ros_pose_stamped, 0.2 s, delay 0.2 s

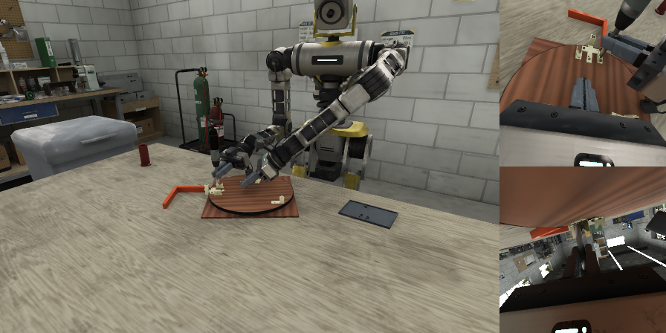R 506 -258 71, 95 -17 -28, 19 98 5, 12. L 496 -151 52, 35 -70 -62, -90 -44 -1, 2. Base. Camera 1280 329 481, -80 -47 -37, -49 87 -4
right_pose: {position: {x: 0.5058, y: -0.2579, z: 0.0714}, orientation: {x: 0.089, y: 0.794, z: -0.038, w: 0.600}}
right_gripper: {position: 0.0120}
left_pose: {position: {x: 0.4960, y: -0.1505, z: 0.0519}, orientation: {x: 0.765, y: -0.477, z: 0.370, w: 0.226}}
left_gripper: {position: 0.0016}
base: {forward: 0.0000, left: 0.0000, turn_left: 0.000}

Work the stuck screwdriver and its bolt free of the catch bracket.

right_pose: {position: {x: 0.5030, y: -0.2587, z: 0.0698}, orientation: {x: 0.098, y: 0.776, z: -0.022, w: 0.623}}
right_gripper: {position: 0.0091}
left_pose: {position: {x: 0.4963, y: -0.1506, z: 0.0519}, orientation: {x: 0.765, y: -0.477, z: 0.370, w: 0.226}}
left_gripper: {position: 0.0000}
base: {forward: 0.0000, left: -0.0001, turn_left: 0.000}
